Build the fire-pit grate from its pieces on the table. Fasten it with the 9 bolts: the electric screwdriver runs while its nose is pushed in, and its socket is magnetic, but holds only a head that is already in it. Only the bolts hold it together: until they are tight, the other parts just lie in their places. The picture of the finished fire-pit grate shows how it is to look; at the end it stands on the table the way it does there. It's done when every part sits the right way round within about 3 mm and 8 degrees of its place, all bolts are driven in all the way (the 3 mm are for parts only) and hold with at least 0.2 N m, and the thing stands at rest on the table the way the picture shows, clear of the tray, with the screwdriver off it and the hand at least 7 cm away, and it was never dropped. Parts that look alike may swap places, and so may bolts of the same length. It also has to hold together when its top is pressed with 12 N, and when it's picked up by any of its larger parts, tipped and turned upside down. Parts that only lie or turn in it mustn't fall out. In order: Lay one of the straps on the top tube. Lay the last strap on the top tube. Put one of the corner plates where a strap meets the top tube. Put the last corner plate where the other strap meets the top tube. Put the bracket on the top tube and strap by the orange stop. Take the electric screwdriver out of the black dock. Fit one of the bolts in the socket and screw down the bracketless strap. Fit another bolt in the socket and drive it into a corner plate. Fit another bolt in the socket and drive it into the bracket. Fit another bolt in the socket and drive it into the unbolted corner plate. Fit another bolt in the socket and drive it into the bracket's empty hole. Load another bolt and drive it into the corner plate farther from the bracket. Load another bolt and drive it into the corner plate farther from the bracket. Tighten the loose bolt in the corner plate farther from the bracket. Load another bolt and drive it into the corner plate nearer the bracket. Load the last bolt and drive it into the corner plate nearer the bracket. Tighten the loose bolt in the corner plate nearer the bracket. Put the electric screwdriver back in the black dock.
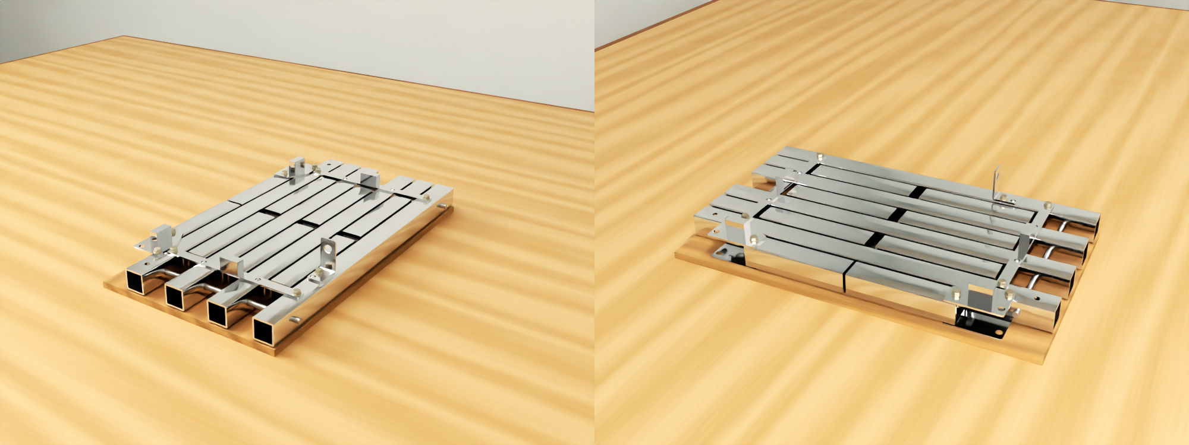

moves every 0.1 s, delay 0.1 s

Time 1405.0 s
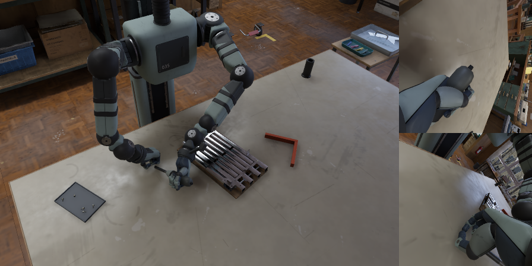C545 R461739437505600496567500574000t516531590i516546591m506537554r491535548e438628442 L483721401438479424479411541000t531445585i516472562m504473561r493476558e546678497

Rt499499500m500499505r500499504
Ri499503501m500500505r500499505 Lr498489485
Rm500500505r500499505
Rt499500501m500500504
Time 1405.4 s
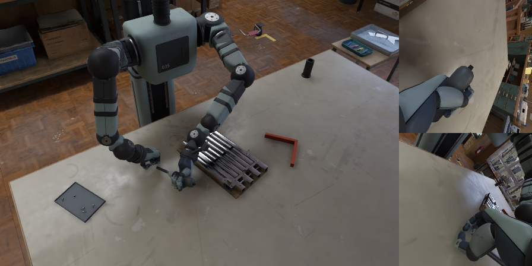C545 R461739438505600496567500574001t516529590i515549591m506537559r491534552e438628442 L483720401438479424479411541000t531445585i516472562m504473561r492476558e546678497

Rr500500503 Lm501490486r499489485
Rt499500500r500500501
hold
hold
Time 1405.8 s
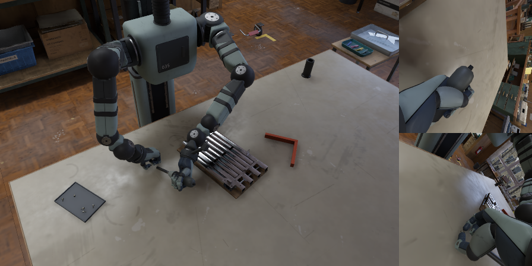C545 R461739438505600496567500574001t515529591i515549591m506536562r491534555e438628442 L483720401438479424479411541000t531445585i516472562m505473561r492476557e546678497

hold
Lt497493496
hold
hold
Lr500489485
hold
Lm500490487
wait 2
Ri500501501
Lr499489485
hold
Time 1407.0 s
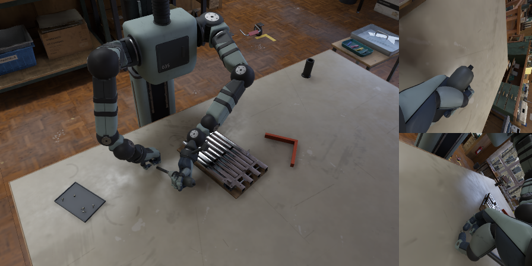C545 R461739437505600496567500574001t515529590i515549592m506536562r491534555e438628442 L483720401438479424479411541000t531445585i516472562m505473561r493476558e546678497

hold
Li501491483
hold
hold
Lm499490486
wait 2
Lt498494496
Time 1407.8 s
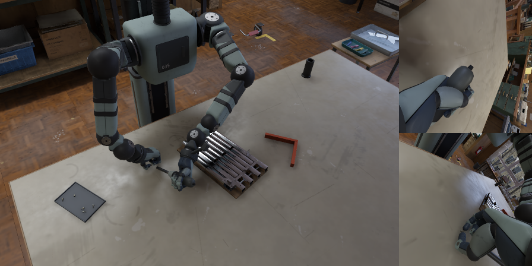C545 R461739437505600496567500574001t515529590i515549592m506536562r491534555e438628442 L483720401438479424479411541000t531445585i516472562m504473561r493476558e546678497

Li502491483
Ri499501501
Lm500490487
hold
hold
Lm501490486
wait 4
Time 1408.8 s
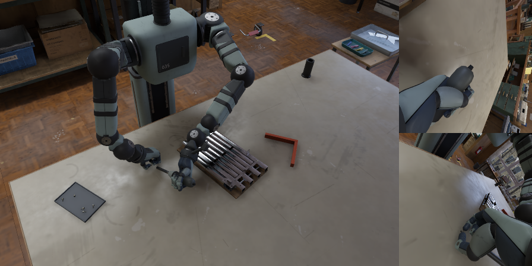C545 R461739438505600496567500574001t515530590i515549592m506536562r491534555e438628442 L483720401438479424479411541000t531445585i516472562m505473561r493476558e546678497

hold
Ri499501500
hold
hold
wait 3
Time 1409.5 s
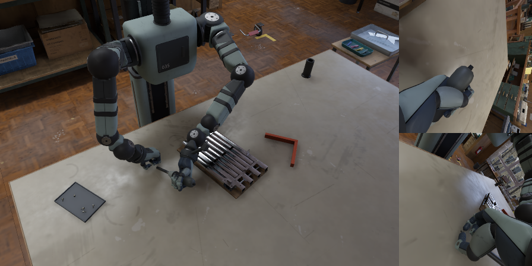C545 R461739437505600496567500574001t515530590i515550591m506536562r491534555e438628442 L483720401438479424479411541000t531445585i516472562m505473561r492476557e546678497

Lr498489485
hold
Lm500490487
Lr499489485
Ri499500501
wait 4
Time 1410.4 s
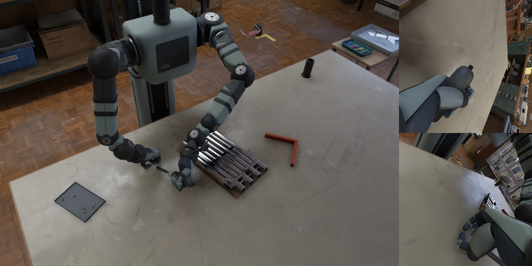C545 R461739438505600496567500574001t515530590i515549592m506536562r491534555e438628442 L483720401438479424479411541000t531445585i516472562m505473561r492476558e546678497

Li502491483
Lr500489485
hold
hold
Rt500501500i500498500r500500501 Lm499490486
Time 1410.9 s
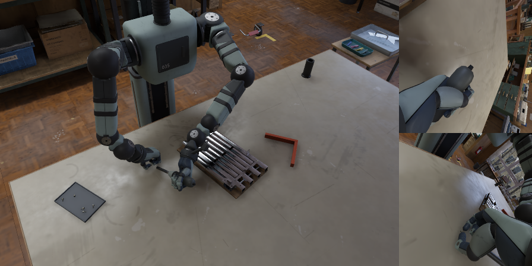C545 R461739438505600496567500574001t515530590i515549592m506536562r491534555e438628442 L483720401438479424479411541000t531445585i516472562m505473561r493476558e546678497

R500500501t500504500i501495500
R500501501
Rt500504500i501495500 Lr499489485
Rt500501500
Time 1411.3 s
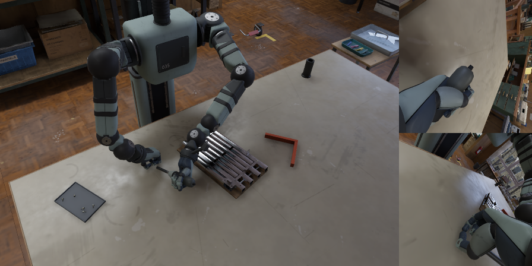C545 R461739438505600496567500574000t515533590i516545592m506536562r491534556e438628442 L483720401438479424479411541000t531445585i516472562m504473561r493476558e546678497

Rt500501499i500498499r500500499 L500499501m500490486
Rt500503498i500497498m500500498r500500497
R499500501m500500497
Rt501504498
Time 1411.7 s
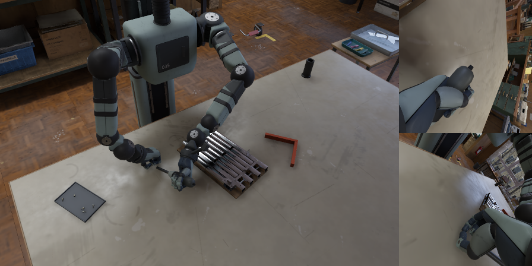C545 R461739437505600496567500574000t514533590i516544591m506537560r491534553e438628442 L483720401438479424479411541000t531445585i516472562m504473561r493476558e546678497

R500499501m500500497r500500498
R500499501m500500497r500500498 Lm501490486
Ri501497499r500500498
Rm500500498r500500498
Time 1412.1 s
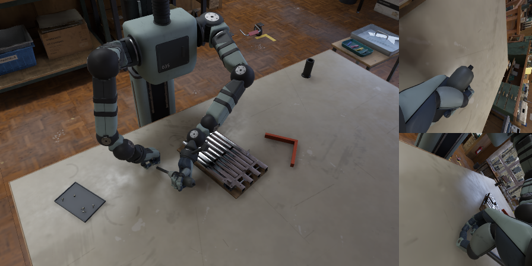C545 R460739437505600496567500574000t515533590i516544591m506537557r491534551e437628442 L483720401438479424479411541000t531445585i516472562m505473561r493476558e546678497

Rm500500498r500501498
Rt500503499m500501498
hold
Rr500501499
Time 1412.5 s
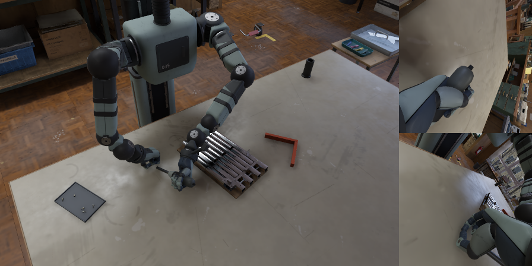C545 R461739437505600496567500574000t515533590i517544591m506537555r491535549e437628442 L483720401438479424479411541000t531445585i516472562m505473561r493476558e546678497

Ri500496498
Rr500501499
Rm500500499
Rr500500499
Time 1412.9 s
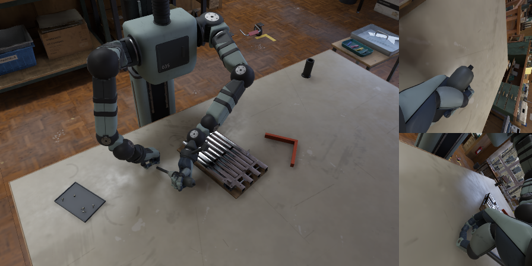C545 R460739437505600496567500574000t515533590i516543592m506538554r491536548e437628442 L483720401438479424479411541000t531445585i516472562m505473561r493476558e546678497

Rt501504498 Lm500490487
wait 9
Lm499490486
hold
hold
hold
Lr498489485
hold
Lm500490487
Lr499489485
hold
hold
Lm501490486
hold
hold
Lr500489485
hold
hold
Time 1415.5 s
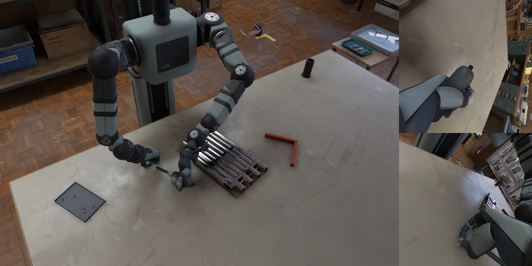C545 R460739437505600496567500574000t515533590i516543591m506538554r491536548e437628442 L483720401438479424479411541000t531445585i516472562m505473561r493476558e546678497

hold
hold
hold
Rt500503499 Lr499489485
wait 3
Lm500490487
Rm500500501
Rr500500501
hold
hold
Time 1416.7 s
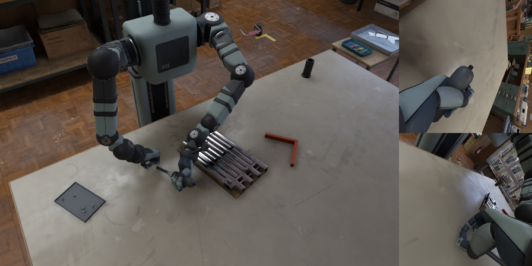C545 R460739437505600496567500574000t515533590i516543592m506537554r491536549e437628442 L483720401438479424479411541000t531445585i516472562m505473561r493476558e546678497

hold
hold
hold
hold
Lm499490486
Lt497493496
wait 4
Lm500490487
hold
hold
Lm501490486
hold
hold
hold
Lr498489485
hold
hold
Lr499489485
Lt498494496
hold
hold
Lm500490487
hold
hold
hold
Lr500489485
hold
hold
hold
L499499502
L495500505m499490486
L491502508r499489485
L490503509
L492504509
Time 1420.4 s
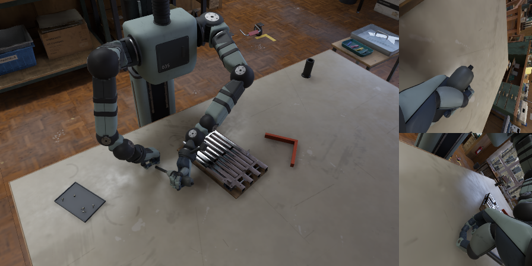C545 R460739437505600496567500574000t515533590i516543592m506537554r491536549e437628442 L481721402438479424479411541000t531445585i516472562m504473561r493476558e545678497

L493503508
L494502507
L495502506m500490486
L496502506
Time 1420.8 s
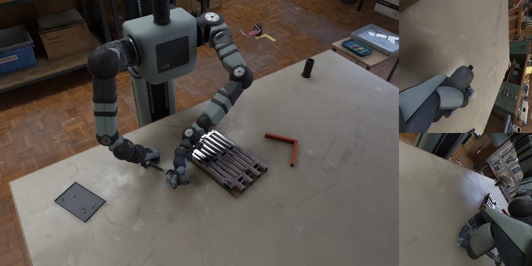C545 R460739437505600496567500574000t515533590i516543592m506537554r491536549e437628442 L478723405438479424479411541000t531445585i516472562m504473561r493476558e545680497

L496501505
L495501506m501490486
L494501507
L493500507
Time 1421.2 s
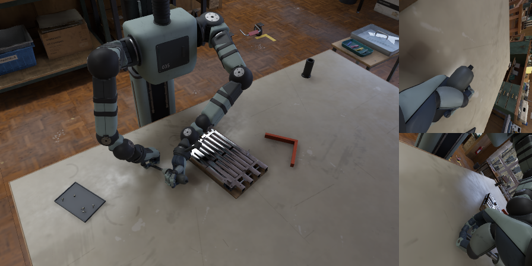C545 R460739438504600496567500574000t515533590i516543591m506537554r491536549e437628442 L477723406438479424479411541000t531445585i516472562m505473561r493476558e545680497

Rm500500499r500500499 L493499507
L494499506
L495499505
Rt498503498i501496498
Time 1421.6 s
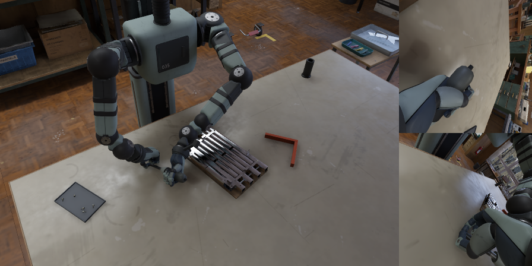C545 R460739438504600496567500574000t516533590i516543591m506537554r491536548e437628442 L476723407438479424478412542000t531445585i516472562m505473561r493476558e545680497

L496501505
L496502505m500490487
L496503505
L496503504i501491483
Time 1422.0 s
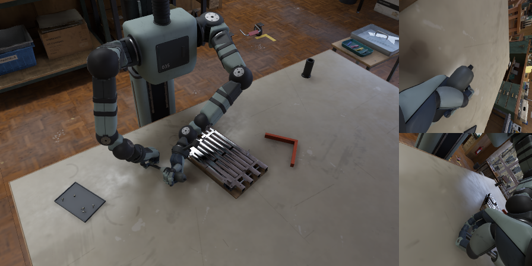C545 R460739438504600496567500574000t516533590i517543591m506537554r491536548e437628442 L476723407438479424478412542000t531445585i516472562m505473561r493476558e545680497

Lm499490486
L497502504
Rt499503499 L500501502r498489485
Rt500502499i500498499 L503500499
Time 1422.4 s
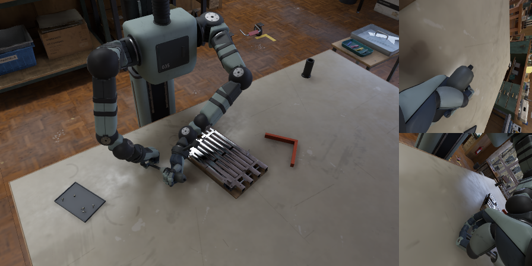C545 R460739438504600496568500574000t516534590i517542591m506537554r491536548e437628442 L476723407438479424479411541000t531445585i516472562m504473561r493476558e544680497

Rt500501500i500499500 L505499498t497494497
Rt500499500i500501500 L507498496
L511495493
Rt500498500 L514493491r499489485
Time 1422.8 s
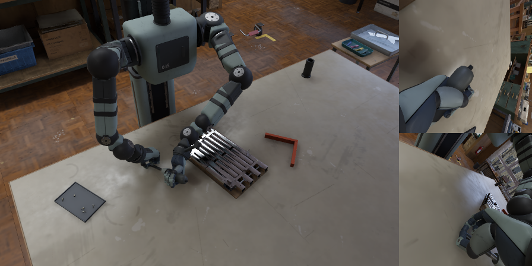C545 R460739437505600496567500574000t516534590i517543591m506537554r491536548e437628442 L478723405439479424479411541000t530445586i516472562m504473561r492476558e545679497

Rt500498500i500502500 L513492490t497493496
Rt500496500i499505500m500500502r500499502 L511493491
Ri499505501m500499505r500499504 Li502491483
Rt499498500i499504501m500499506r500498505 L502497500m501490486r500489485
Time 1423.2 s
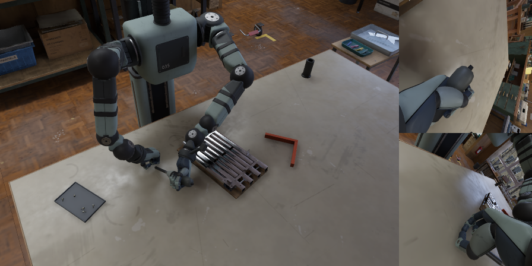C545 R461739437505600496567500574000t516531590i516546591m506537554r491535549e437628442 L483721401438479424479411541000t530445586i516472562m504473561r492476558e546678497

Rm500499506r500499505
hold
Ri500502500
Ri499502500 L500499501
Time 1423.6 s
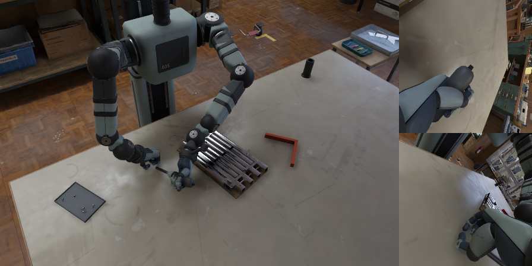C545 R460739437505600496567500574000t515529590i516549591m506536561r491534554e437628442 L483720401438479424479411541000t530445586i516472562m505473561r493476558e546678497

hold
hold
Ri500500501 Lt498493495
hold
Lm500490486
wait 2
Li502491483
hold
Lr499489485
Lt498494496
hold
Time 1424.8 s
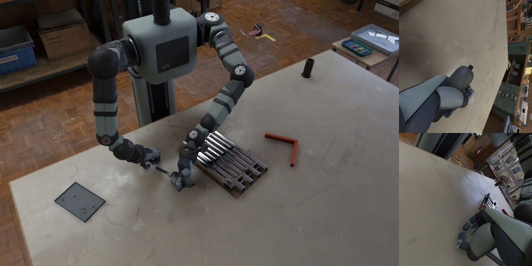C545 R461739437505600496567500574001t515529590i515549592m506536561r491534554e437628442 L483721401438479424479411541000t531445585i516472562m505473561r493476558e546678497

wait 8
Ri500499500
hold
hold
Lm499490486
Lr498489485
Ri500500501
hold
Ri500501500 Lm500490486
Ri500501500 Lr499489485
hold
hold
Ri500501501
Lm501490486r500489485
hold
hold
hold
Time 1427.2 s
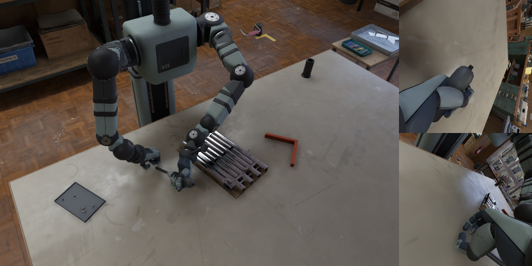C545 R460739437505600496567500574001t515529590i516549591m506536561r491534554e437628442 L483721401438479424479411541000t531445585i516472562m505473561r493476558e546678497

hold
hold
Ri499501501
Lm500490486
hold
hold
Lr499489485
hold
hold
Ri500502501
Lt497494497
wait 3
Lm499490486
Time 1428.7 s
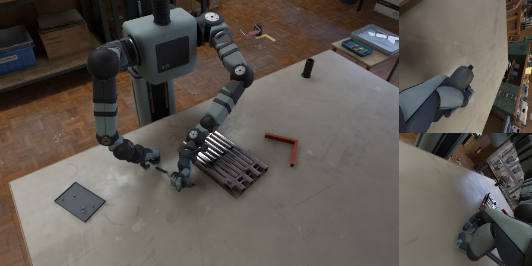C545 R460739437505600496567500574001t515529590i516549592m506536561r491534554e437628442 L483721401438479424479411541000t531445586i516472562m504473561r493476558e546678497

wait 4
Ri499502501 Lm500490486
hold
hold
Lr498489485
hold
hold
Lm501490486
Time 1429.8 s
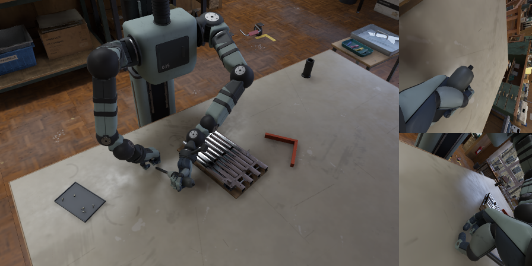C545 R461739437505600496567500574001t515529590i515549592m506536561r491534554e437628442 L483721401438479424479411541000t531445586i516472562m505473561r493476558e546678497

Ri500501501 Lr499489485
hold
hold
hold
hold
Lt498493496r500489485
hold
hold
hold
Ri499501501 Lm500490486
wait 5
Lr499489485
Lm499490486
hold
hold
hold
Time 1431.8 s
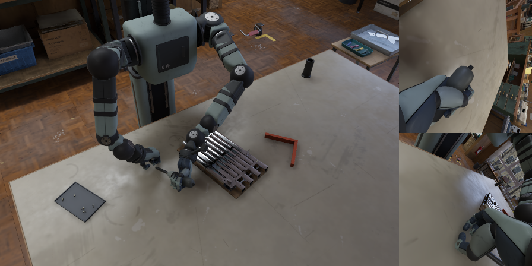C545 R460739437505600496567500574001t515529590i515550591m506536561r491534554e437628442 L483721401438479424479411541000t531445585i516472562m504473561r493476558e546678497

hold
Lt497493495
Lm500490486
Ri500501500
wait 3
Lm501490486
Ri500500501
hold
hold
Lr498489485
Lt498494497
hold
hold
Lr499489485
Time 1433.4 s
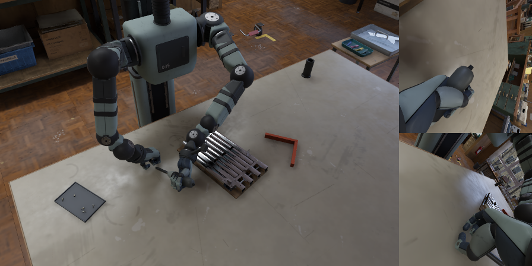C545 R461739437505600496567500574001t515529590i515549592m506536561r491534554e437628442 L483721401438479424479411541000t531445586i516472562m505473561r492476558e546678497

hold
Lm500490486
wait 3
Lr500489485
hold
Li501491483
Lm499490487
hold
hold
Ri499501501
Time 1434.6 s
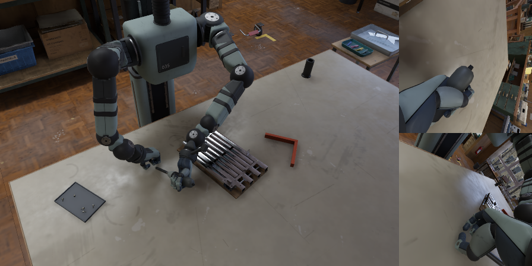C545 R461739437505600496567500574001t515529590i515549592m506536561r491534554e437628442 L483721401438479424479411541000t531445586i516472562m504473561r493476558e546678497

hold
Lt497493495m500490486
hold
Lr499489485
hold
Lm501490486
Ri500501500
Li502491483
Lt498494497
hold
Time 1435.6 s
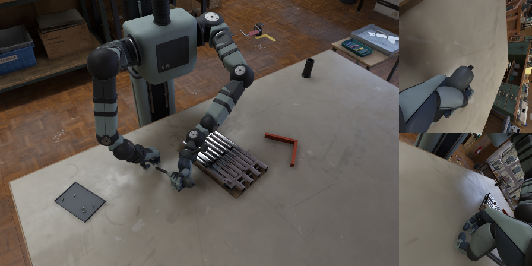C545 R460739437505600496567500574001t515529590i515550591m506536561r491534554e437628442 L483721401438479424479411541000t531445586i516472562m505473561r493476558e546678497

hold
hold
hold
hold
Ri500500501
Lm500490486
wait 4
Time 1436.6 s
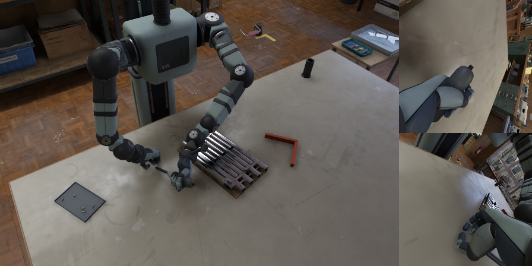C545 R461739437505600496567500574001t515529590i515549592m506536561r491534554e437628442 L483721401438479424479411541000t531445586i516472562m505473561r493476558e546678497

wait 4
Lr498489485
Lm499490486
hold
hold
Lt497493495r499489485
hold
Lm500490486
hold
Lt498494496m501490486r500489485
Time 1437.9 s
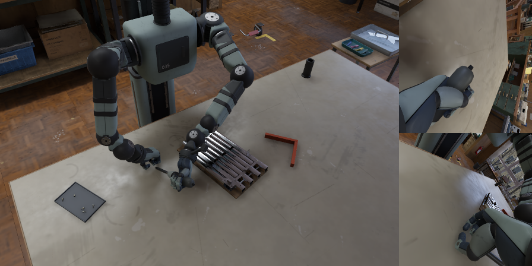C545 R461739437505600496567500574001t515529590i515549592m506536561r491534554e437628442 L483721401438479424479411541000t531445585i516472562m505473561r493476558e546678497

hold
hold
Ri499501500
Lt498494497i502491483
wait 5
Ri500500501
hold
hold
hold
hold
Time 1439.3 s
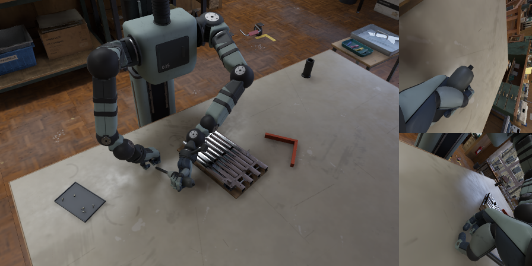C545 R461739437505600496567500574001t515529590i515549592m506536561r491534554e437628442 L483721401438479424479411541000t531445586i516472562m505473561r493476558e546678497

Lm500490486
hold
Lr499489485
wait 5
Ri500501501
Lm499490486
Lt497494496
hold
hold
hold
Ri499501500
Lm500490486
hold
